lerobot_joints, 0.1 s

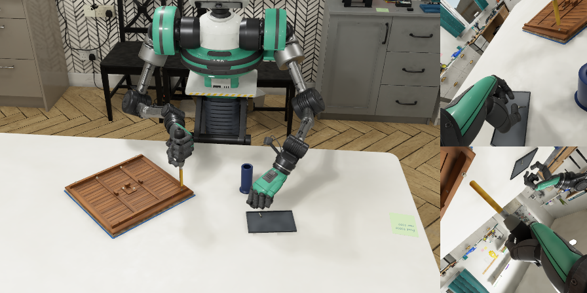R joints 25 23 -32 112 -11 -38 -60, 622 -107 193, 93 -36 -1, 35 91 -21, 0, tips 36 65 102, 20 38 69, 5 36 70, -9 30 67, -21 28 67. L joints 51 25 -29 66 62 -67 -38, 636 174 41, 1 -5 -100, -66 75 -4, 3, tips 18 -34 106, 18 -60 107, 7 -43 74, -10 -40 66, -21 -39 59. Torso joints 232. Base. Camera 1855 156 1027, -84 -7 -53, -9 100 0
{"right_j1.pos": 25.1, "right_j2.pos": 23.0, "right_j3.pos": -32.0, "right_j4.pos": 111.5, "right_j5.pos": -11.4, "right_j6.pos": -38.1, "right_j7.pos": -60.4, "right_grip.pos": 0, "right_thumb_x.pos": 36.1, "right_thumb_y.pos": 65.3, "right_thumb_z.pos": 102.1, "right_index_x.pos": 20.4, "right_index_y.pos": 37.6, "right_index_z.pos": 68.7, "right_middle_x.pos": 5.4, "right_middle_y.pos": 36.4, "right_middle_z.pos": 69.8, "right_ring_x.pos": -9.0, "right_ring_y.pos": 29.6, "right_ring_z.pos": 67.4, "right_little_x.pos": -20.9, "right_little_y.pos": 28.1, "right_little_z.pos": 66.6, "left_j1.pos": 50.8, "left_j2.pos": 24.9, "left_j3.pos": -29.0, "left_j4.pos": 66.4, "left_j5.pos": 61.6, "left_j6.pos": -66.8, "left_j7.pos": -37.8, "left_grip.pos": 3, "left_thumb_x.pos": 17.8, "left_thumb_y.pos": -33.6, "left_thumb_z.pos": 106.4, "left_index_x.pos": 18.2, "left_index_y.pos": -60.0, "left_index_z.pos": 107.5, "left_middle_x.pos": 6.6, "left_middle_y.pos": -43.4, "left_middle_z.pos": 74.0, "left_ring_x.pos": -10.2, "left_ring_y.pos": -40.2, "left_ring_z.pos": 65.9, "left_little_x.pos": -21.4, "left_little_y.pos": -39.2, "left_little_z.pos": 59.2, "t1.pos": 232.0, "forward.pos": 0.0, "left.pos": 0.0, "turn_left.pos": 0.0}

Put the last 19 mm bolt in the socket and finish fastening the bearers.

{"right_j1.pos": 25.2, "right_j2.pos": 23.1, "right_j3.pos": -32.1, "right_j4.pos": 111.7, "right_j5.pos": -11.0, "right_j6.pos": -38.5, "right_j7.pos": -60.4, "right_grip.pos": 0, "right_thumb_x.pos": 33.9, "right_thumb_y.pos": 72.7, "right_thumb_z.pos": 97.6, "right_index_x.pos": 21.9, "right_index_y.pos": 45.2, "right_index_z.pos": 54.2, "right_middle_x.pos": 5.7, "right_middle_y.pos": 43.2, "right_middle_z.pos": 51.7, "right_ring_x.pos": -10.7, "right_ring_y.pos": 42.1, "right_ring_z.pos": 49.9, "right_little_x.pos": -22.7, "right_little_y.pos": 40.9, "right_little_z.pos": 47.9, "left_j1.pos": 47.7, "left_j2.pos": 26.0, "left_j3.pos": -29.0, "left_j4.pos": 72.3, "left_j5.pos": 54.6, "left_j6.pos": -63.8, "left_j7.pos": -24.6, "left_grip.pos": 3, "left_thumb_x.pos": 17.8, "left_thumb_y.pos": -33.6, "left_thumb_z.pos": 105.8, "left_index_x.pos": 18.2, "left_index_y.pos": -59.2, "left_index_z.pos": 107.4, "left_middle_x.pos": 6.6, "left_middle_y.pos": -43.1, "left_middle_z.pos": 73.8, "left_ring_x.pos": -10.3, "left_ring_y.pos": -40.2, "left_ring_z.pos": 65.1, "left_little_x.pos": -21.3, "left_little_y.pos": -39.2, "left_little_z.pos": 58.9, "t1.pos": 232.1, "forward.pos": 0.0, "left.pos": 0.0, "turn_left.pos": 0.0}
